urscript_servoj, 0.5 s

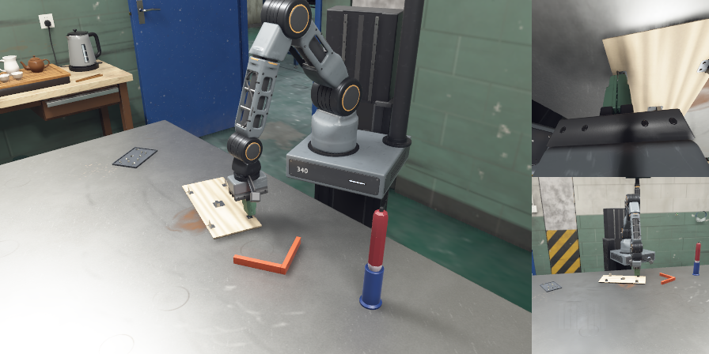R joints 21 33 127 2 21 104, 378 -118 793, -3 2 -100, 80 -60 -4, 0. Torso joints 480. Base. Camera 1324 462 1477, -77 -43 -47, -48 88 -2
servoj([0.3621, 0.5812, 2.2251, 0.0378, 0.3667, 1.8208])
rq_move(255)
set_torso([0.480])
set_base([0.000, 0.000, 0.0000])

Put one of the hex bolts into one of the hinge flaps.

servoj([0.3594, 0.5878, 2.2208, 0.0369, 0.3609, 1.8239])
rq_move(225)
set_base([0.000, 0.000, -0.0001])
